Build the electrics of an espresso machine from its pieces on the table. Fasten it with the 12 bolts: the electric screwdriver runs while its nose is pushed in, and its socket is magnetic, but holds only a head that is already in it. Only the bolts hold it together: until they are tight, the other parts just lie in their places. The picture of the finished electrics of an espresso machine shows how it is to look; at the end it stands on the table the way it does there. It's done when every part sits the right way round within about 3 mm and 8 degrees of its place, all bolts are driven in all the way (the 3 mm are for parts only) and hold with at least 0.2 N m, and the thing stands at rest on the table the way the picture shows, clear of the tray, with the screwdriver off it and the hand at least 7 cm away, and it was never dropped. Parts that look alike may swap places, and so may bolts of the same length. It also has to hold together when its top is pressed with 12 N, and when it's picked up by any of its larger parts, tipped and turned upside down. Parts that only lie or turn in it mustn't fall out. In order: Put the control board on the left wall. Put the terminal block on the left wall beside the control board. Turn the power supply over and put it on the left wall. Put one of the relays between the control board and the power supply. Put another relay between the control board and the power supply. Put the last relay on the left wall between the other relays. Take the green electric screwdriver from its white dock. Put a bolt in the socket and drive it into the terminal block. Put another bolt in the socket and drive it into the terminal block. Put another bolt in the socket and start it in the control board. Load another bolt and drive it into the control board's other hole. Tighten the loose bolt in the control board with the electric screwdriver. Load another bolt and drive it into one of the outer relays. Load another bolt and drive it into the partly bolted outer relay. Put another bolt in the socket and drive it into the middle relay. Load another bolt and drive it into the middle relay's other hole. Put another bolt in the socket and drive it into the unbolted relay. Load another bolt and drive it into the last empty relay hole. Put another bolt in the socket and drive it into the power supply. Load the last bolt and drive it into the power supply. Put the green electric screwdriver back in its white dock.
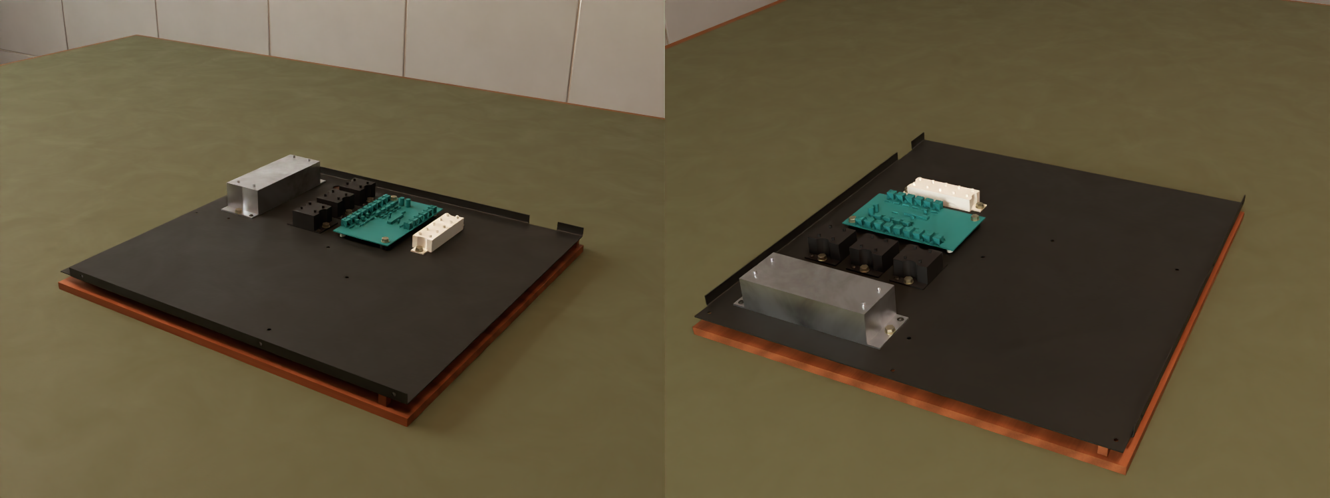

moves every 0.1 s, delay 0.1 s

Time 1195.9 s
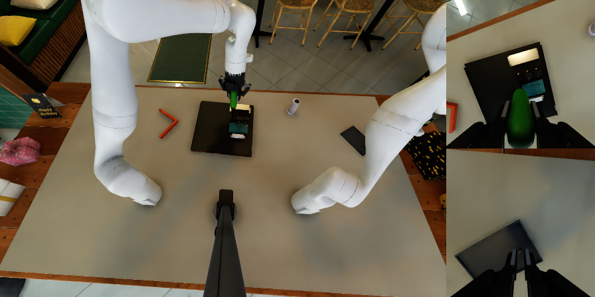C565 R678695347501600502501502400011e625557343 L513654386503600503592498462032e458544336

hold
hold
hold
hold
hold
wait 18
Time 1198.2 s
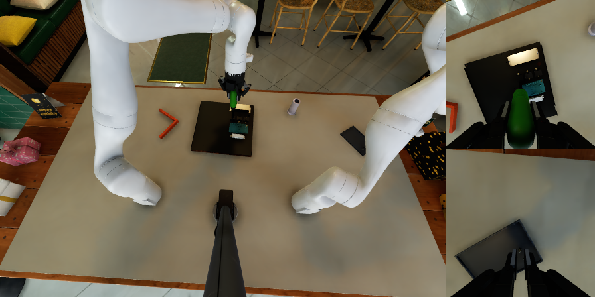C565 R678695347501600502501502400011e625557343 L513654386503600503592498462032e458544336

hold
hold
hold
hold
hold
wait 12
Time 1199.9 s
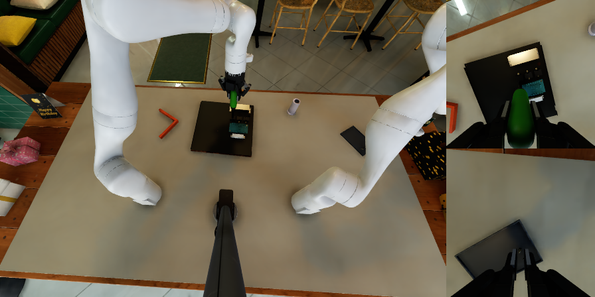C565 R678695347501600502501502400011e625557343 L513654386503600503592498462032e458544336

hold
hold
hold
hold
hold
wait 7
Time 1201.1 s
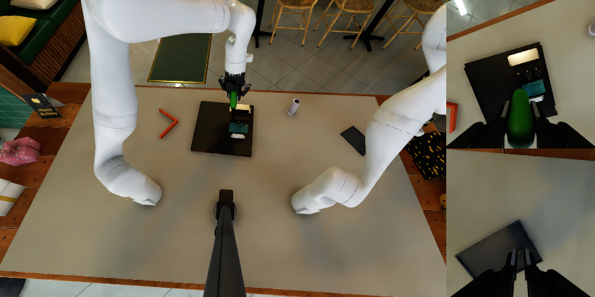C565 R678695347501600502501502400011e625557343 L513654386503600503592498462032e458544336

hold
hold
hold
hold
hold
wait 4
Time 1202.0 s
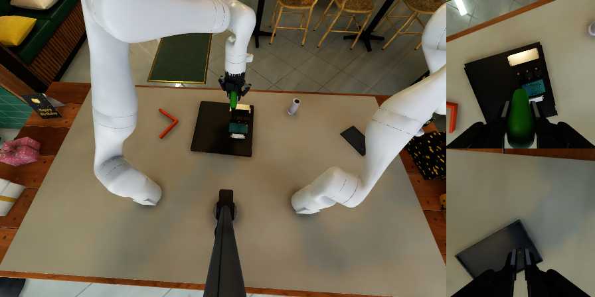C565 R678695347501600502501502400011e625557343 L513654386503600503592498462032e458544336

hold
hold
hold
hold
hold
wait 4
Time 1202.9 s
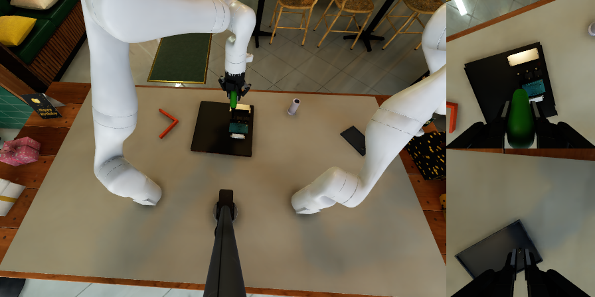C565 R678695347501600502501502400011e625557343 L513654386503600503592498462032e458544336

hold
hold
hold
hold
hold
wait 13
